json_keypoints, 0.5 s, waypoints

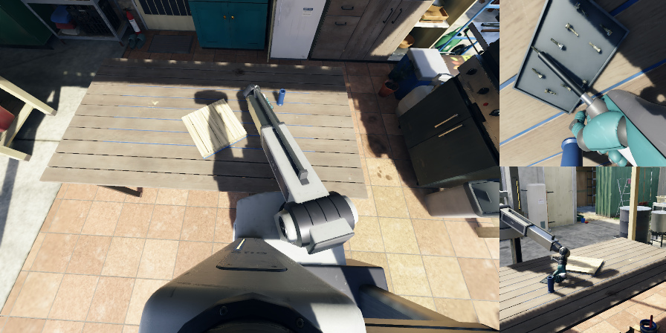R 768 46 32, 35 -89 -29, 8 33 -94, 0, tips 34 66 101, 18 32 74, 5 29 74, -9 26 69, -20 27 70. Base. Camera 10 174 884, 36 1 -93, 3 -100 0
{"arm": {"points": [725.5, 152.8, 66.5, 767.1, 42.6, 41.4, 768.6, 49.3, 22.6], "thumb": [34.4, 65.6, 101.0], "index": [18.4, 32.1, 74.3], "middle": [5.3, 29.0, 74.2], "ring": [-8.6, 25.8, 68.7], "little": [-19.8, 27.1, 70.4]}, "base": [0.0, 0.0, 0.000]}

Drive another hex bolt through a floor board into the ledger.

{"arm": {"points": [726.5, 149.8, 67.4, 764.5, 38.7, 40.7, 766.3, 45.6, 22.1], "thumb": [33.1, 67.8, 100.2], "index": [18.8, 31.6, 73.2], "middle": [5.3, 28.9, 74.6], "ring": [-8.6, 28.8, 52.7], "little": [-17.5, 26.2, 50.4]}, "base": [0.0, -0.1, 0.000]}
